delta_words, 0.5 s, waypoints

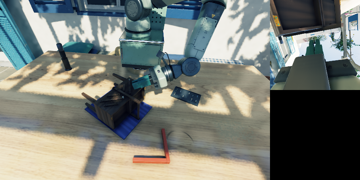R 7 340 421, -93 34 -10, 11 -2 -99, 6. Camera 502, 1 66 75, 100 -1 0

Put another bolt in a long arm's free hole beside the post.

R left 19 down 12 near 8 tipnear 1 cw 4 tipleft 5 close 6
